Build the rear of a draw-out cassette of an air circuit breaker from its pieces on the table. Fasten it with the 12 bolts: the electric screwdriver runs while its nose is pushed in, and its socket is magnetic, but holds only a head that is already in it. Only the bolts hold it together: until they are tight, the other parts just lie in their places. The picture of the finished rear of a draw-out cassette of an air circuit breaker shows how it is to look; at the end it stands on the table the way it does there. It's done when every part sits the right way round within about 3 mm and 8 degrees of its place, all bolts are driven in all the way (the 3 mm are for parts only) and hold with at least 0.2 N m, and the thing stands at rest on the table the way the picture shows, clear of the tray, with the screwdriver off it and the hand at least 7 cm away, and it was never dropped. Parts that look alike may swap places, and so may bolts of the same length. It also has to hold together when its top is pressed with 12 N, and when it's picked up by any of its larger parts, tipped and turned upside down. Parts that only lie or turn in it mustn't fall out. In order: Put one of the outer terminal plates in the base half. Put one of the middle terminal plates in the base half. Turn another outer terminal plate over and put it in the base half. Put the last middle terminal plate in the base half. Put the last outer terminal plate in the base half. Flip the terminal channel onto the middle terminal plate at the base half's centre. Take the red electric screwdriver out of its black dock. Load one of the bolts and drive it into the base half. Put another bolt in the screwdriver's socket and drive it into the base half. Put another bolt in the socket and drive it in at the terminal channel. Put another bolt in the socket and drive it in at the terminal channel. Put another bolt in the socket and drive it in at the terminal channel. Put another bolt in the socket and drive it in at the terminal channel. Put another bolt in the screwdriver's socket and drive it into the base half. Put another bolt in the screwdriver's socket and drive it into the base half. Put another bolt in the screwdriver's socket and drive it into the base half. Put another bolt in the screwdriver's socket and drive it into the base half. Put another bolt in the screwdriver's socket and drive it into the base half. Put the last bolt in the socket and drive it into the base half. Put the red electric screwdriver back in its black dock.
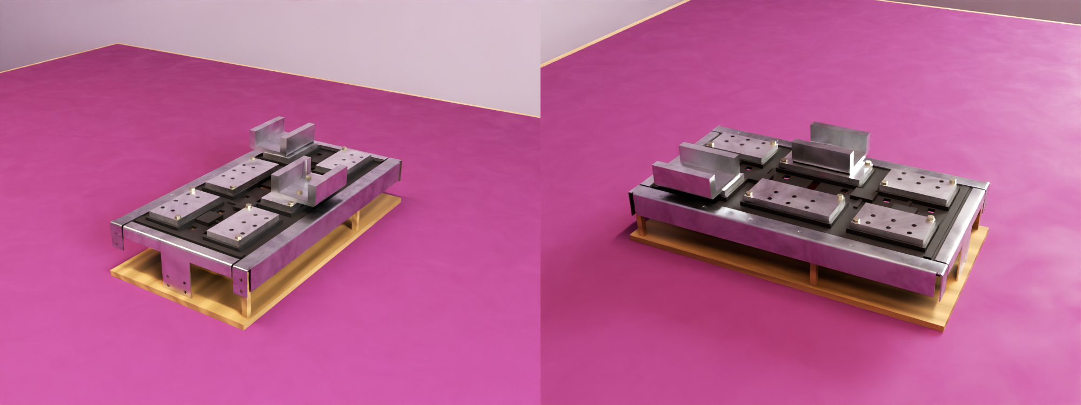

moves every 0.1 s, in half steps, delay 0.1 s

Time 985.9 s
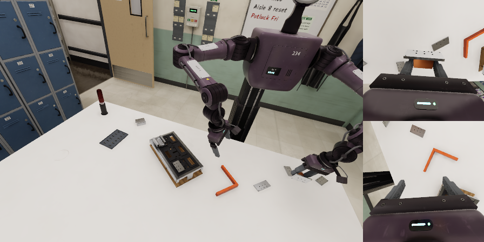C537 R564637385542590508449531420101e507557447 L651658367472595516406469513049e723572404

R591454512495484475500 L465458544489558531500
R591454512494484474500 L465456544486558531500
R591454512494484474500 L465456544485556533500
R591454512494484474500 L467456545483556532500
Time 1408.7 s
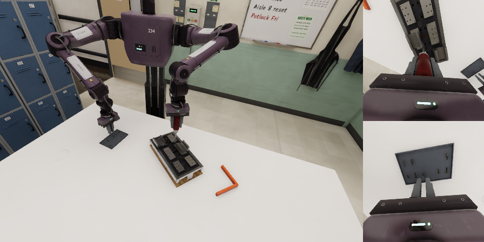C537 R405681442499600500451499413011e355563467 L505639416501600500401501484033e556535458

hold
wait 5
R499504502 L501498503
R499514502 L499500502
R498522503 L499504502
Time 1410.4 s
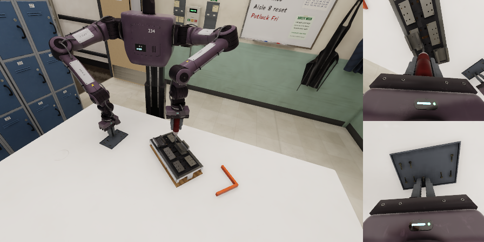C537 R405688442499600500451500413011e357567466 L505642416501600500401501484033e555536457

L501498503
L501498503
hold
L498496503
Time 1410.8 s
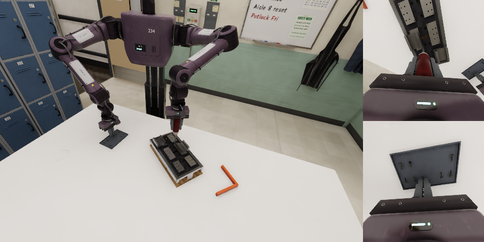C537 R405688442499600500451500413002e357567466 L505643416501600500401501484033e555537457

hold
L499498502
L500498500
L502496501
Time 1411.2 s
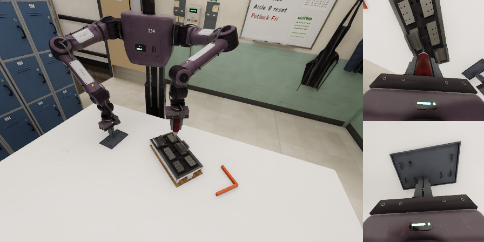C537 R405688442499600500451500413002e357567466 L505643416501600500401501484033e555537457

L502496504
hold
L501500503
L499500502
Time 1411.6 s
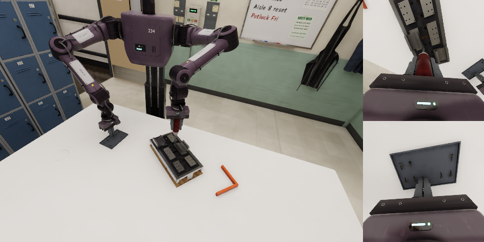C537 R405688442499600500451500413002e357567466 L505643416500600499401500484033e555537457

hold
hold
hold
hold
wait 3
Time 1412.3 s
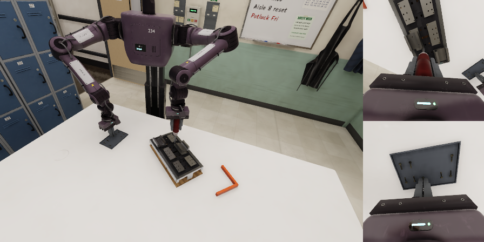C537 R405688442499600500451500413002e357567466 L505643416501600500401501484033e555537457

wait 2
R499496502 L501498503
R499494502 L501500503
R499492502 L501502503
R501490503 L501502503
R501488503
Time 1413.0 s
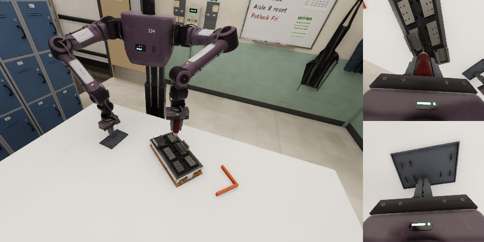C537 R405687442499600500451500413002e356567467 L505644416500600500401500484033e555537457

R499488502 L501498503
R499488502 L499498504
R501488503
R501488503 L498498503
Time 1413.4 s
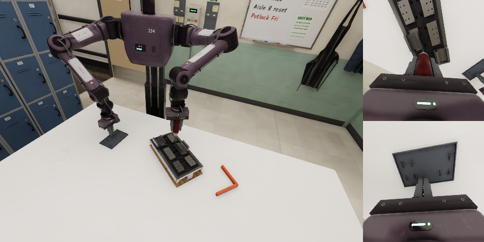C537 R405685442499600500451500413002e356565467 L505644416501600499401500484033e555537457

R499488502 L499500502
R499488502 L502502504
R499490502 L503506507
L503510507
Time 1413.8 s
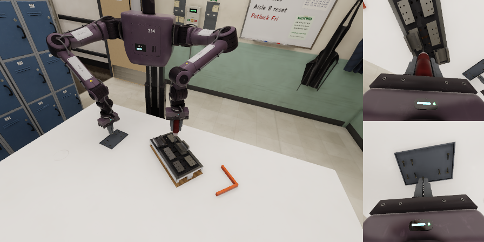C537 R405682442499600500452500413002e355564467 L505644416501600499401501484033e555538457

L503510507
R501498503
hold
hold
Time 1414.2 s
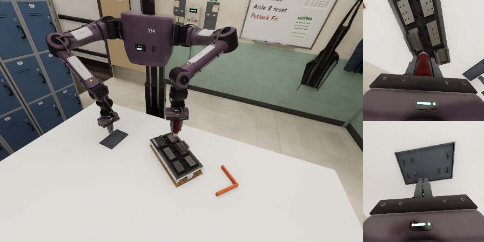C537 R405682442499600500451500413002e355564467 L505645416501600499401500484033e555538457

hold
hold
hold
hold
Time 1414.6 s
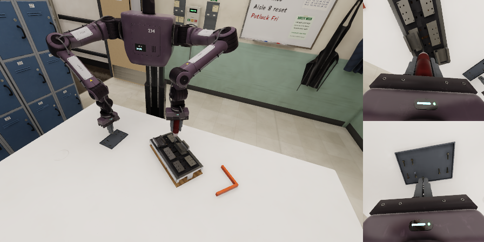C537 R405682442499600500451500413002e355564467 L505645416500600499401500484033e555538457

hold
L501508506
hold
hold
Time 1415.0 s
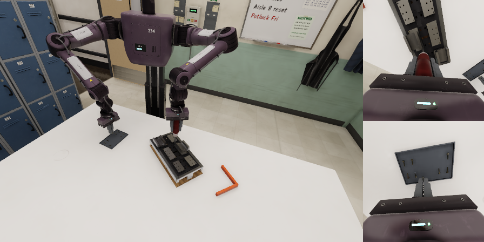C537 R405682442499600500451500413002e355564467 L505646416501600499401500484033e555538457

hold
hold
hold
hold
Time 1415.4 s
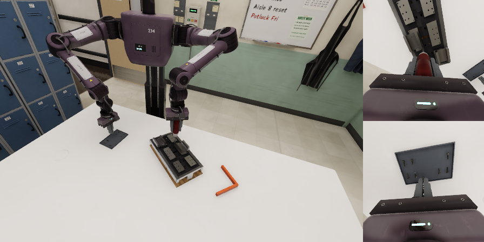C537 R405682442499600500451500413002e355564467 L505646416501600499401501484033e555538457

hold
hold
L504508505
hold
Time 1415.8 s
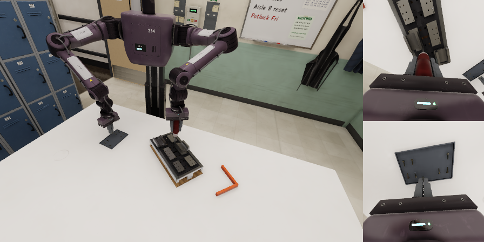C537 R405682442499600500451500413002e355564467 L505646416501600499401500484033e555538457

hold
L501506506
hold
hold
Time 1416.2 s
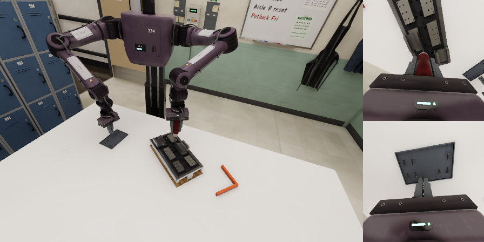C537 R405682442499600500451500413002e355564467 L505646416501600499401500484033e555538457

L503506507
hold
hold
hold
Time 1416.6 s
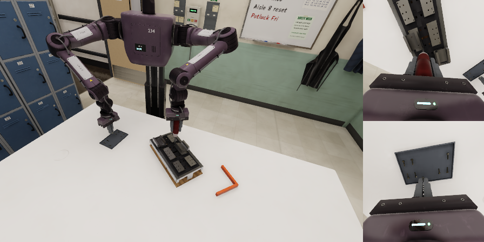C537 R405682442499600500451500413002e355564467 L505646416501600498401500484033e555538457

L502506504
hold
hold
L503508507
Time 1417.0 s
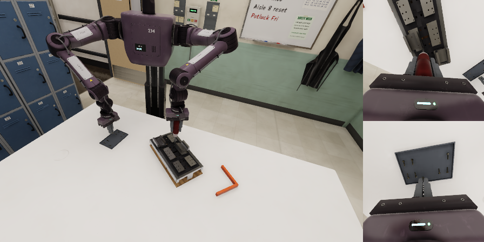C537 R405682442499600500451500413002e355564467 L505646416500600499401500484033e555538457

hold
hold
hold
hold
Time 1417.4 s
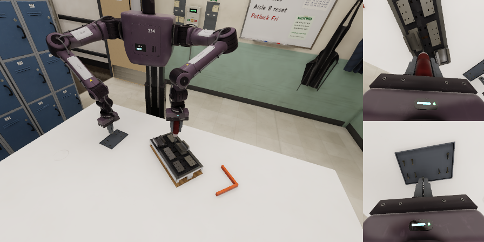C537 R405682442499600500451500413002e355564467 L505646416500600499401500484033e555539457

hold
hold
hold
hold
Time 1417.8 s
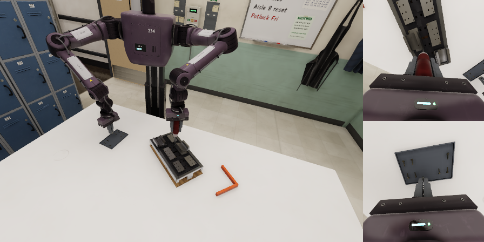C537 R405682442499600500451500413002e355564467 L505646416500600499401500484033e555539457

L501508506
hold
hold
hold
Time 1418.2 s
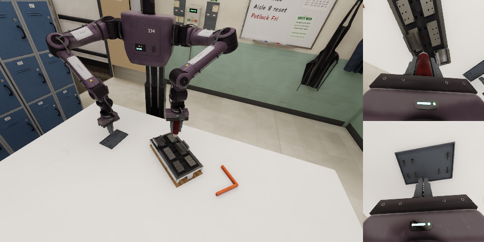C537 R405682442499600500451500413002e355564467 L505647416501600499401500484033e555539457

hold
hold
hold
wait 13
R500498500498500499500
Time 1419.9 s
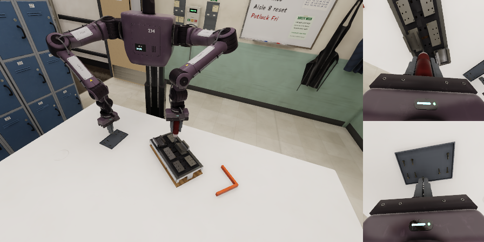C537 R405682442499600500451500413002e355564467 L505647416501600499401500484033e555539457

R511496495494500491500 L502500504
R527492489488500482500 L502492501
R544488482480502472500 L500484500
R557484473474504460500 L500478500
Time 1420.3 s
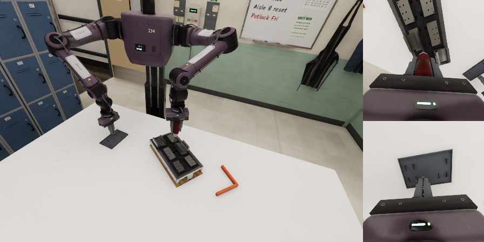C537 R409681440509599493451498413002e352564469 L505646416500600500401500484033e555538457

R569478470468504451500 L501464503
R579472467463504444500 L499456504
R582466462461504440500 L488456504500510500500
R580464460462504438500 L469462503500526500500
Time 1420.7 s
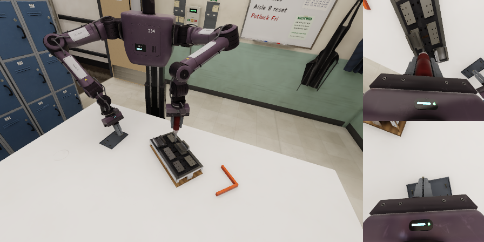C537 R426676433544585470447497415002e343568479 L505638416501600499401501485033e556536458

R578464461461504437500e509558518 L453472502500540500500
R576462463461504437500 L438484502502550501500
R573464468465502442500 L433490503500554500500
R568466471467502449500 L432490504500556500500e444484472
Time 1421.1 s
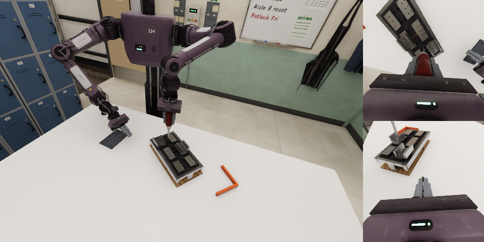C537 R443669424573545450444499417002e345580484 L494633416501600500402501518033e550532455

R559474477474502460500 L433490505499558502500
R550484481485502475500 L434490504499556502500
R537492484493500488500 L434492504502556501500
R523496487 L434492504500556500500
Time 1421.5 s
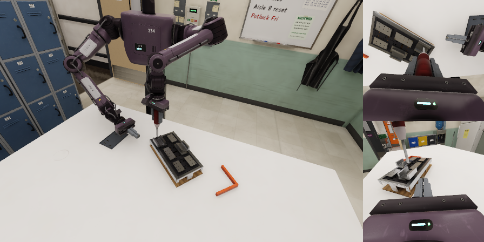C537 R455664418581517444443500418002e356594484 L478632417500600500419500559033e539529450

R512498493 L437492503499554502500e439486487
L440490503499552502500
L449490504500544500500
L461492505500534500500
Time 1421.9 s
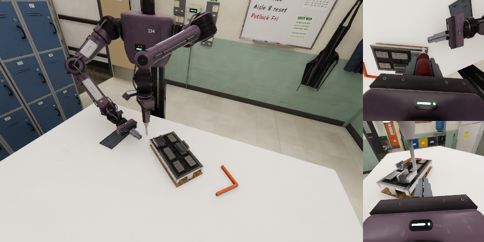C537 R457664416581516444443500418002e358596483 L464631417500600500450500586033e526526447

L473494504499524502500
L483494503499516502500
L492496502500508500500
hold
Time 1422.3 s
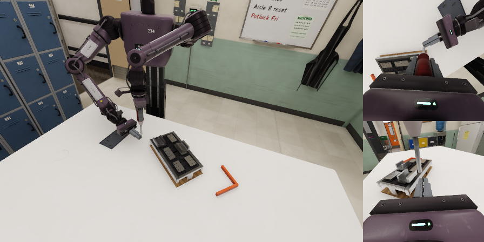C537 R457664416581517444443500418002e358596483 L459630417499600500465500594033e520525446

hold
hold
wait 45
L497502501
L493506500
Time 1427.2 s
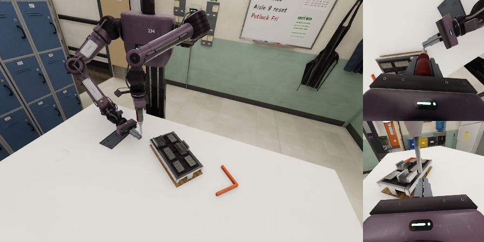C537 R457664417581517444443500418002e358596483 L458630417500600500465500594033e519525446

L494508501
L497506501
L499504502
L501502503
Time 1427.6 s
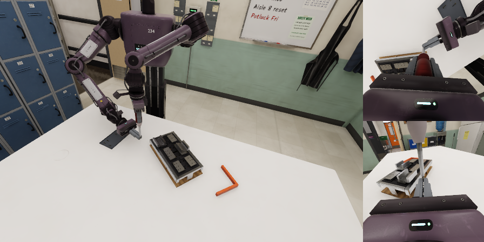C537 R457664416581517444443500418002e358596483 L457632416500600500465500594033e517527445

L502502501
L502500501500496500500
L502498501500480500500
L503498502500462500500
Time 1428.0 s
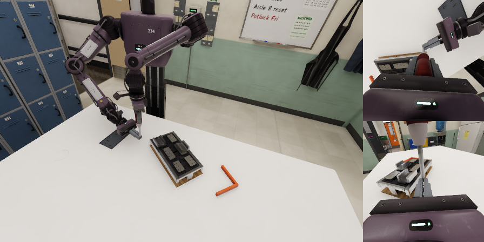C537 R457664416581517444443500418002e358596483 L457633416500600500462500592033e517527445

L503498502497452501500
L504498505498448499500
L502498504500446500500
L502498504500446500500
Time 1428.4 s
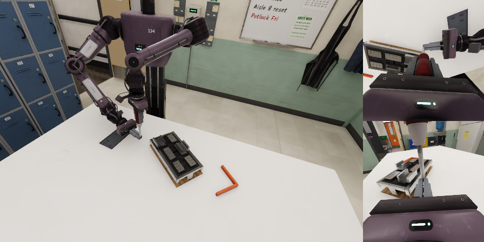C537 R457664417581517444443500418002e358596483 L457633417499600500430500572033e519530445

L499498504500446500500
L498498503498446499500
L499498502500448500500
L500498500500446500500e497512498
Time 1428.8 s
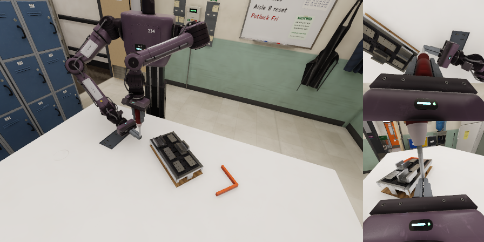C537 R457664417581517444443500418002e358596483 L457633417500600499407500537033e520534444

L500498500500442500500
L502498501500438500500
L502496501499434502500
L503498502499430502500e498502499
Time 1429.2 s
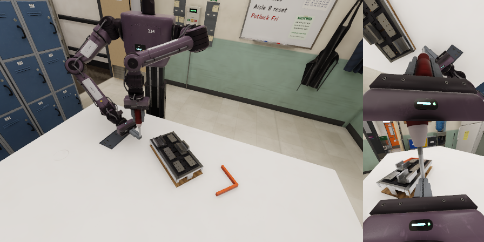C537 R457664416581516444443500418001e358596483 L457634416500600500400500491033e520537443

L503498502500428500500e493494500
L502496501498430499500e494500498
L501498503498434499500e493496500
L502498501498438499500
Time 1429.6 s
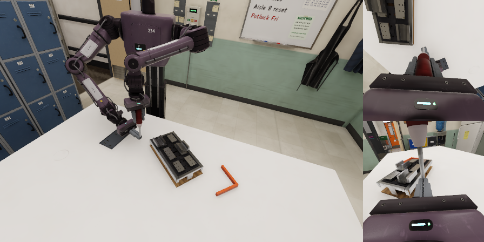C537 R457664416581517444443500418002e358595483 L457634417500600500419500441033e521537443

L501498503498448499500
L502496501498460499500
L503498502499476502500
L503498502499490502500
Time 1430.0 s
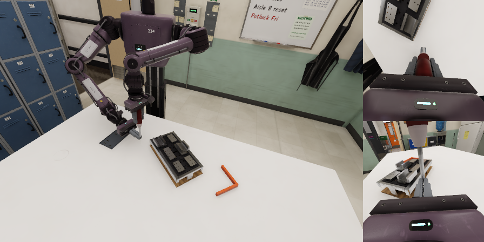C537 R457664416581517444443500418002e358596483 L457634417501600500445500416033e520538443

hold
hold
hold
hold
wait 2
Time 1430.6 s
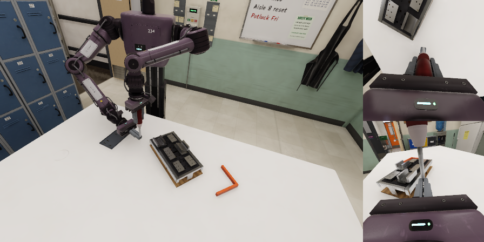C537 R457664416581517444443500418002e358596483 L457634417500600500447500415033e521539443

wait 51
R501498503498500499514
R501498503498500499507
hold
hold
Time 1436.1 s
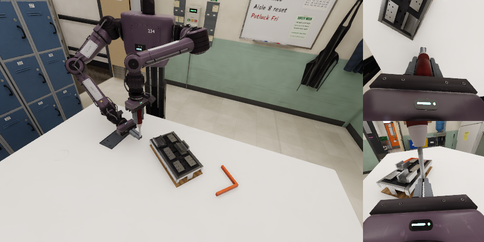C537 R457664416581516444443500418011e358596483 L457634417500600500447500415033e521539443

R495498504
R481496514
R470496523508502498503 L505492503
R465500527527506496500 L515484503500506500500e505486503
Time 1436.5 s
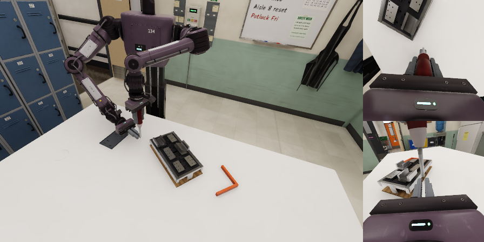C537 R454664418581516444443501418007e357595484 L457634417500600500447500415033e521539443

R463506526545510494500 L532478503500514500500
R470512523561514493500 L556482500500524500500
R475514519567520490500e471466507 L580490496500534500500
R475516519569524491500 L594492497500542500500
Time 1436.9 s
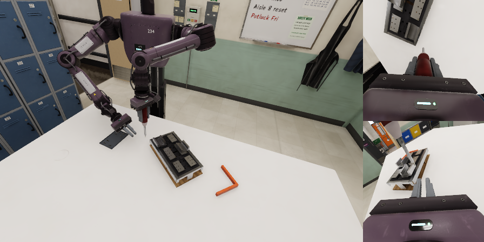C537 R446666423577533446436534431010e348589488 L466631416500600500436500424033e528536445

R474518521568528493500 L600494498500544500500
R472516520567532495500 L600494498500544500500
R471514521564536495500 L600492498500546500500e563484536
R471514521561538496500 L599494497501546498500
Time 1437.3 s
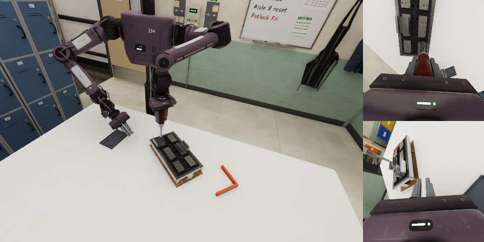C537 R440669427567556452428564473010e342583490 L489630415500600500414500450033e544533452

R469516520561542496500 L593496496500542500500
R469516517559546499500 L582502498500536500500
R469514520555548501500 L563510500498528499500
R469514520554552503500 L538524502498518499500
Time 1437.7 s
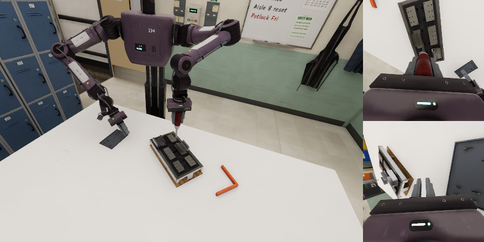C537 R434673431556573460429567522010e340581492 L506630414500600500403500475033e557531460

R470514523551554503500e507498483 L515532503
R468514522547556506500 L502526501e497524491
R467514523546558507500 L499516502
R468512522542560509500 L499506504500500500500
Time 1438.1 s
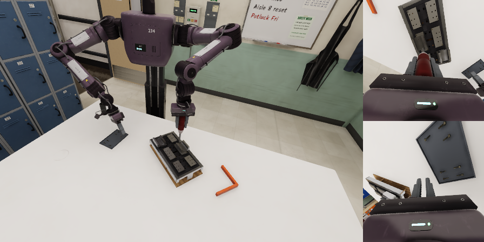C537 R426676436537589473451543576010e341580490 L511637413500600499401500483033e559535461

R470512523540562513500 L499498504
R468512522536564515500
R468512522532564517500
R470510523526562518500
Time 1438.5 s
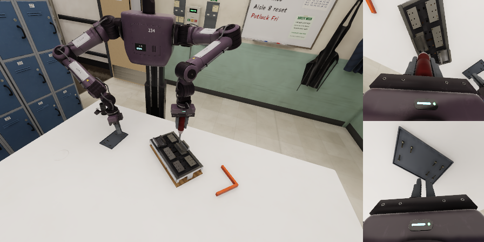C537 R419679441518597487492515599010e345583486 L511638414500600500401500483033e559535461

R474508521522556517500
R479506517518546517500
R484504513513534513500
R489504509507522507500e514502483
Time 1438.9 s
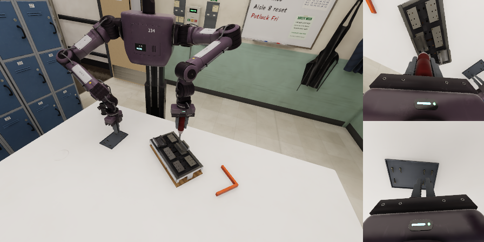C537 R414681444503600498530501595010e350586482 L511638414500600500401500483033e559535461

R494502505504514505500
hold
hold
R498498503
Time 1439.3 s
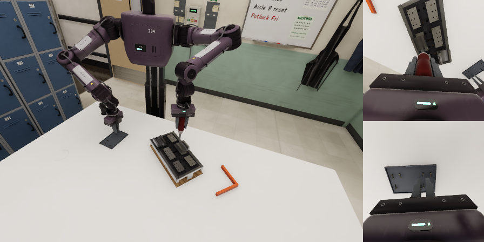C537 R412681445499600500539500592010e352587480 L511638414500600500401500483033e559536461

hold
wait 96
R499500502
R499508502 L498498503
R499520502 L498500503
